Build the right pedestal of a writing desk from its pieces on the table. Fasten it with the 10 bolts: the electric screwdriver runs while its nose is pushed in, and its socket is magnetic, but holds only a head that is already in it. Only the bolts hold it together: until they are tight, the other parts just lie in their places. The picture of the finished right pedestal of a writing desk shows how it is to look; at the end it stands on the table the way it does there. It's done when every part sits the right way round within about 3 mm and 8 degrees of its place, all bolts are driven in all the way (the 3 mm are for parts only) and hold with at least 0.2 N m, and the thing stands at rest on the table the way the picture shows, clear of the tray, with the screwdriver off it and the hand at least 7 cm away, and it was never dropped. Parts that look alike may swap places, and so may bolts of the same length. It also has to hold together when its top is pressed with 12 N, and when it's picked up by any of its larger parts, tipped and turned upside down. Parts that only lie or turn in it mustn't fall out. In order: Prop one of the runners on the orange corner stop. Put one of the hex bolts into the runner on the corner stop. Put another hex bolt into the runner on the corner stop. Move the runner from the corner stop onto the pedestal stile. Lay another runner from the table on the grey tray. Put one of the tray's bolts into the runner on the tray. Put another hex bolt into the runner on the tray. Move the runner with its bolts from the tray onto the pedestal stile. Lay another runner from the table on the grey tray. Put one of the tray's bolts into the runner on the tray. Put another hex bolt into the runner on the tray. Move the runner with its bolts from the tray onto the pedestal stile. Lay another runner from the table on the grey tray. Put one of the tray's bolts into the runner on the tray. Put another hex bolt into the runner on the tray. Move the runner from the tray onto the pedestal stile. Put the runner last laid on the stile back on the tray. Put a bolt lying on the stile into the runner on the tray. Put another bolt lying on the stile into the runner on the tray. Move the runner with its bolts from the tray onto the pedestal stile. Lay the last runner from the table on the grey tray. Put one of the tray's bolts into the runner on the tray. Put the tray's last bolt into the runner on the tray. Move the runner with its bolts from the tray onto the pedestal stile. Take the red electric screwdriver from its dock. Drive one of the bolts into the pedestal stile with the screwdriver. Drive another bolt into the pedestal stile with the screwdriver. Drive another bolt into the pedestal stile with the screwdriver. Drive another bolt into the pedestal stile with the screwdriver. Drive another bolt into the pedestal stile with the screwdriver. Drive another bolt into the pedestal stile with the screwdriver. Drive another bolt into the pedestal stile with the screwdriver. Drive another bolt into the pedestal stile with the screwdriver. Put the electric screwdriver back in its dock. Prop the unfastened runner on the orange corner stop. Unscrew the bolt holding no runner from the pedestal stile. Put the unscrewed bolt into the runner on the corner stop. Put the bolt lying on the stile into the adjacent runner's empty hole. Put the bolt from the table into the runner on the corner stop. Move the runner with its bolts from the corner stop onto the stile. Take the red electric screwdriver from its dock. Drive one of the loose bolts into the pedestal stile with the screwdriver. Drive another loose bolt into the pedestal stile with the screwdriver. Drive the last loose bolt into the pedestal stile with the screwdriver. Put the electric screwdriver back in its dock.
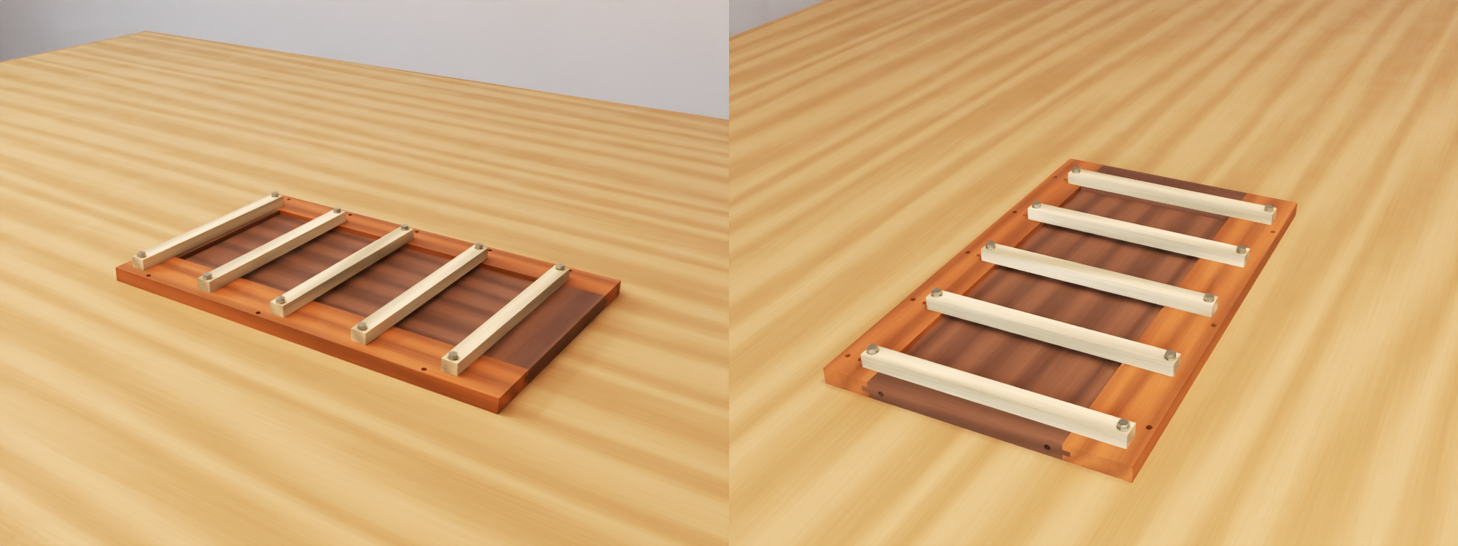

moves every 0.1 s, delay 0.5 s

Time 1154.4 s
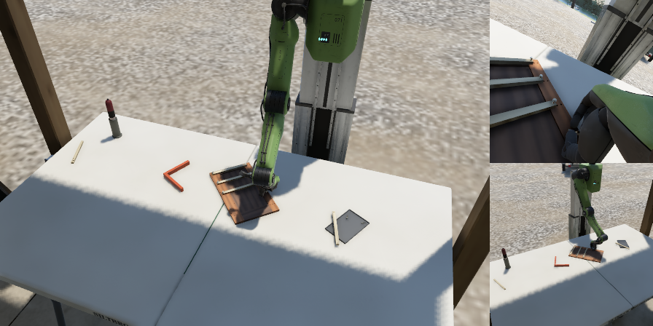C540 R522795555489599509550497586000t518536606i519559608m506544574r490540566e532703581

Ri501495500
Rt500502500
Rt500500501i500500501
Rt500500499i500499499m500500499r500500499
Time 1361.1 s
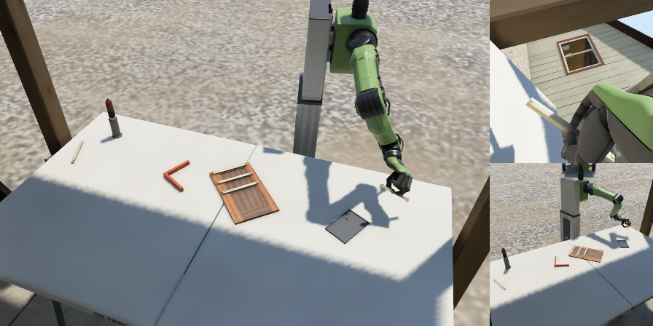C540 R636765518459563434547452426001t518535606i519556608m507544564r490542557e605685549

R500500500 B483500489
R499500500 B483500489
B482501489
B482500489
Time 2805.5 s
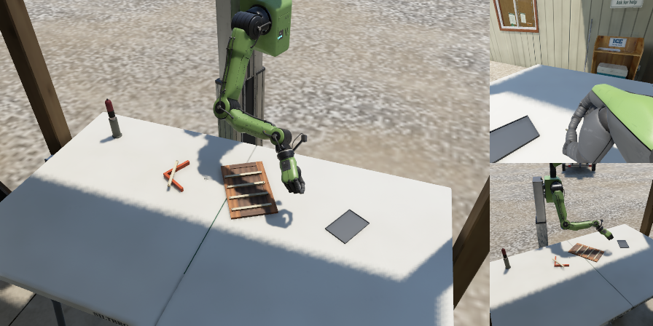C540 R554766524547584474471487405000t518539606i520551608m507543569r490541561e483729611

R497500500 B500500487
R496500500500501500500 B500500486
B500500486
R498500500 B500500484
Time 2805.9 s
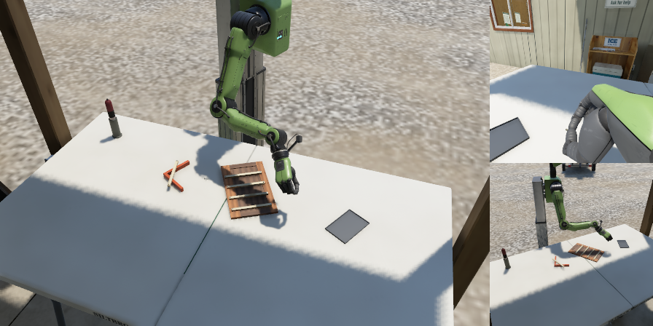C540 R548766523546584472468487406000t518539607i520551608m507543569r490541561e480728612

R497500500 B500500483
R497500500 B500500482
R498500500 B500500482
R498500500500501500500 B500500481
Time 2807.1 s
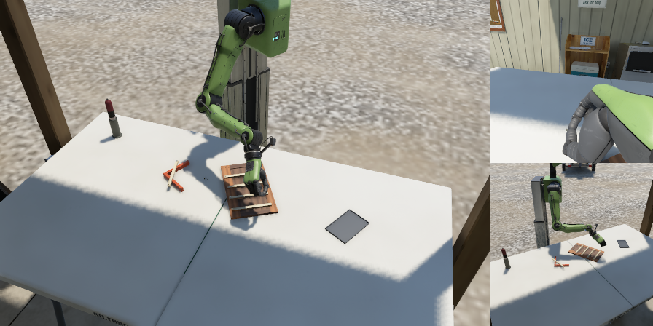C540 R517766521541584465452487413000t518539606i520551608m507543569r490541561e464727620

R499500501 B500500476
B500500476
R499500500 B500500475
R499500500 B500500475
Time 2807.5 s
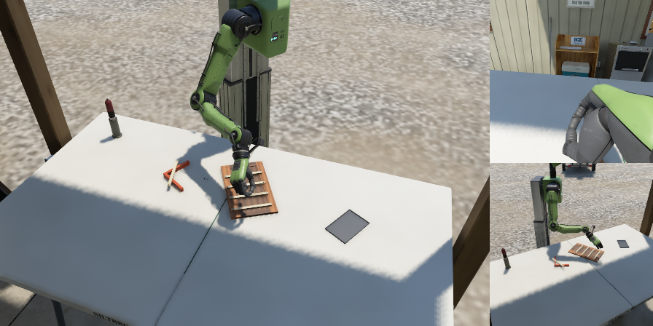C540 R504766521538584462446487417000t518539607i520551608m507543569r490541561e458727624

B500500475
B500500475
B500500475
B500500476
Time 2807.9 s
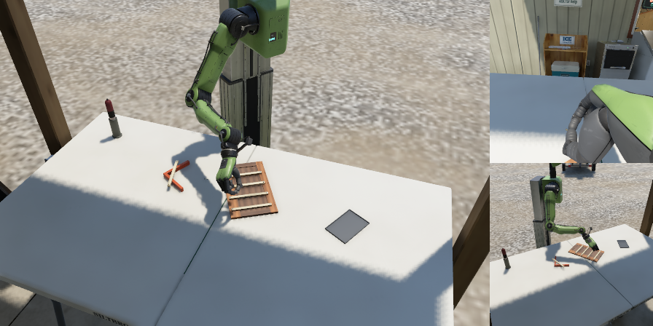C540 R490766523535584459439487422000t518539607i520551608m507543569r490541561e452727629

B500500476
B500500476
B500500476
R501500500 B500500476
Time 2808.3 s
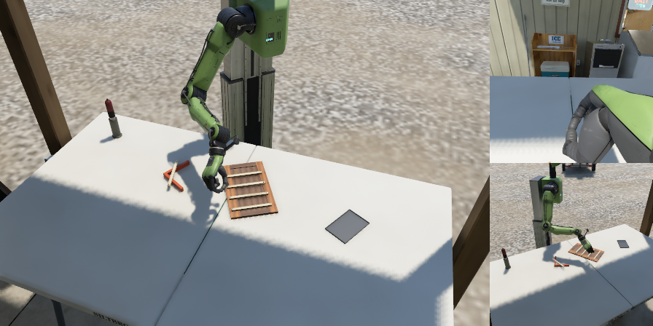C540 R478766526532584456434487426000t518539607i520551608m507543569r490541561e448727633

B500500476
B500500477
R502499499 B500500478
B500500479
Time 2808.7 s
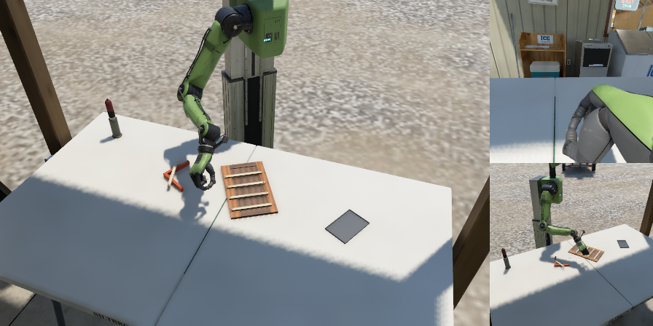C540 R464766530528584454428487432000t518539607i520551608m507543569r490541561e442727640

R502500499 B500500479
R502500499500499500500 B500500480
B500500481
R502500499 B500500481
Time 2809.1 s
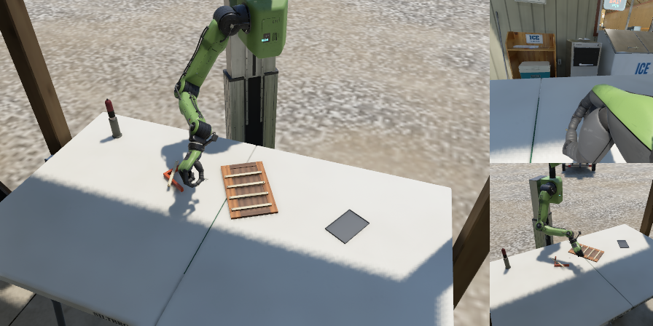C540 R453766534525584452424487437000t518539607i520551608m507543569r490541561e439727645

R502500499 B500500482
R502500499 B500500483
R503499499 B500500484
B500500485
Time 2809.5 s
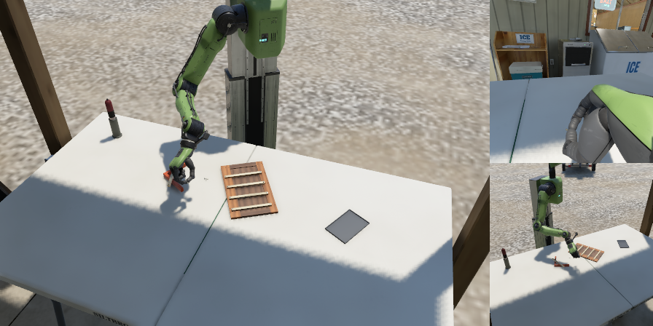C540 R444766538522584451420487441000t518539607i520551608m507543569r490541561e436727650

R503500499500499500500 B500500486
R503500499i500497499 B500500487
R503500498 B500500488
R503500498 B500500489
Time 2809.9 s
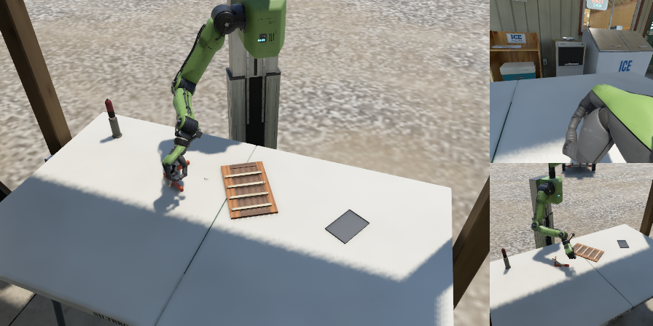C540 R436766541520584450417487445000t518539606i520551608m507543569r490541561e435728654

R503500499500499500500 B500500491
R502500499 B500500492
R503500498 B500500493
B500500494
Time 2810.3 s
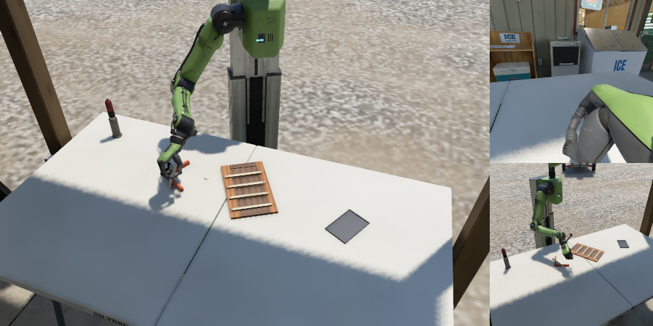C540 R431766544518584449416487448000t518539607i519551608m507543568r490541561e434728657

R503500498 B500500495
R503500498500499500500 B500500496
R503499498
R503499498
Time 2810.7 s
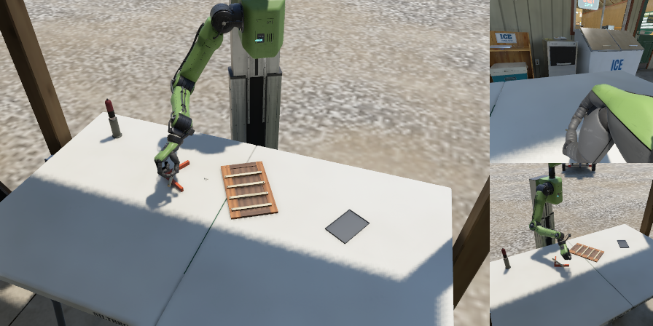C540 R428766546518584449415487449000t518539607i519551608m507543568r490541561e433728658

R503500498t501503499
R503500499500499500500
hold
R501500500
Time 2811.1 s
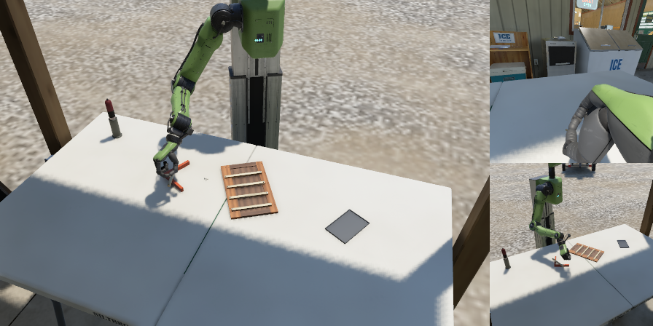C540 R428766546517584449415487449000t518539607i519551608m507543568r490541561e434729659

hold
R500500500
Rt500503498
hold
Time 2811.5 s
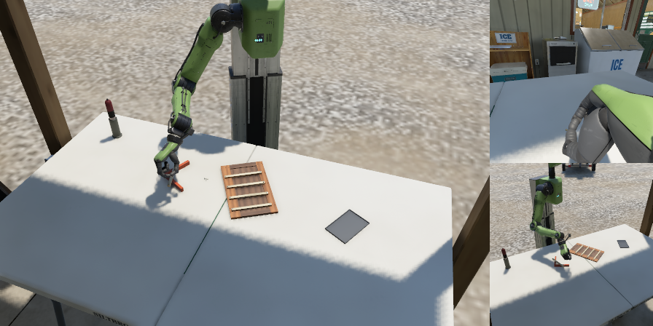C540 R429766546518584449415487449000t519539607i519551608m507543568r490541561e435729658

hold
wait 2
R501500500500499501500
R503501501501497503500
R506503503502494505500
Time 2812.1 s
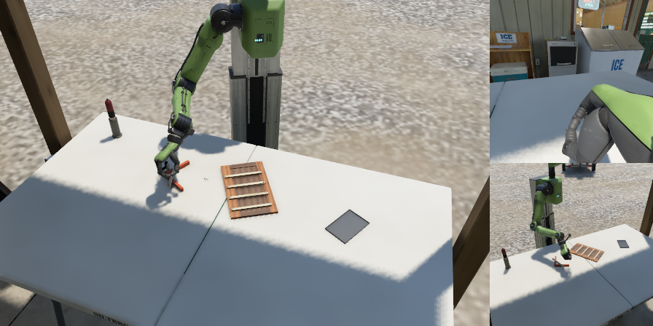C540 R429766546518584449415487449000t518539607i519551608m507543568r490541561e435729658

R508504504503491508500
R510505505504489510500
R512505506504488511500
R513506506504487511500
R513506506504486512500
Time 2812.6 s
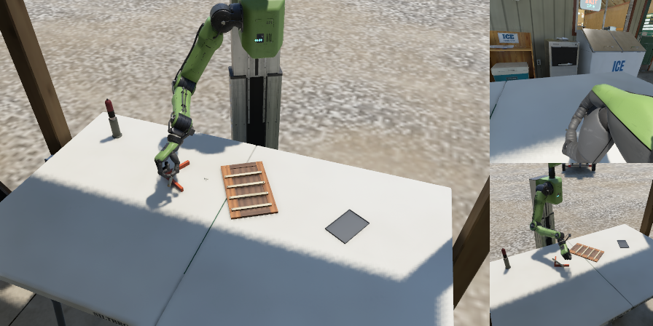C540 R430766546517585451417485446000t518539607i519551608m507543568r490541561e435730659

R513506506504486512500
R513506506504487511500
R514506506504487511500
R514506506503486512500
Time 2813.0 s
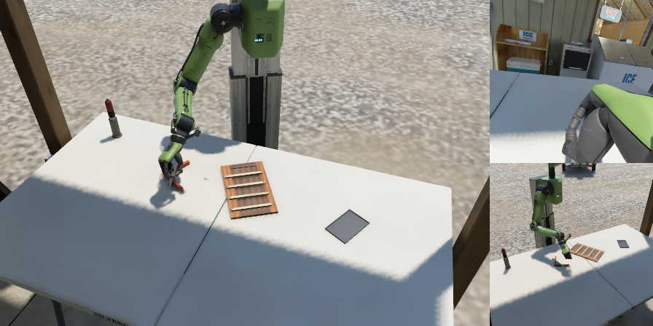C540 R433768548513590457429478433000t518539607i519551608m507543568r490541561e436731660

R514506507503486512500i501497498
R514505508503487511500
R514505508503487511500
R515506508502486512500
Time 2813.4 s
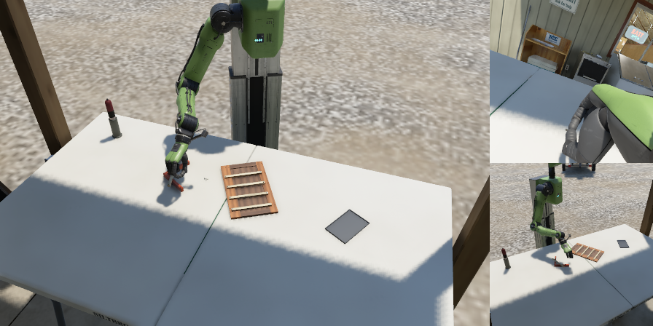C540 R439771551503594465451471418000t518539607i519551608m507543568r490541561e439733663

R515507507502486512500
R515507507502487512500
R515506507502487512500
R515506507502486512500
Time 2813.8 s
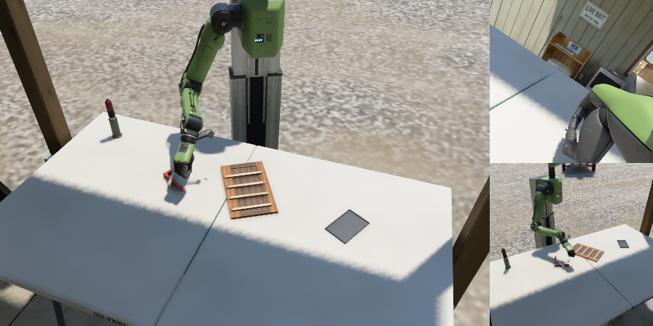C540 R444773554492595469474468409000t519539607i520551608m507543568r490541561e442735666

R515507507501486512500
R515507507501487512500
R515506508501487512500
R516506508501487512500
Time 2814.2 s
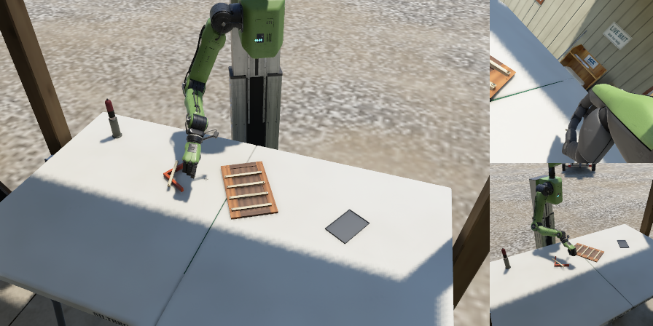C540 R450776557481593469500469405000t519539607i520551608m507543568r490541561e446737668

R516507509501487513500
R516507508501487513500
R517506508500487513500
R516506508500487513500
